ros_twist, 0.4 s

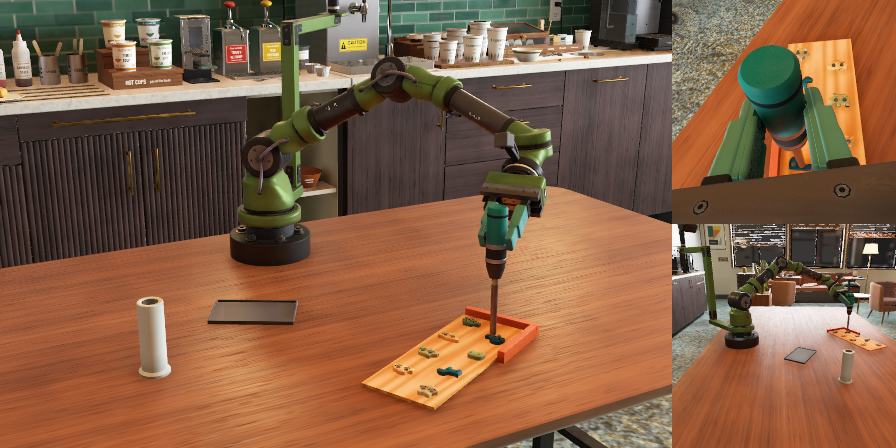R 510 -306 181, -14 -85 -51, -99 17 -1, 33. Camera 664 -1599 605, -29 91 -30, 95 31 0

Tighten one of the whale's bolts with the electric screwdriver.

twist: {linear: {x: -0.006, y: 0.002, z: 0.005}, angular: {x: 0.00, y: 0.00, z: 0.00}}
gripper: {position: 0.000}
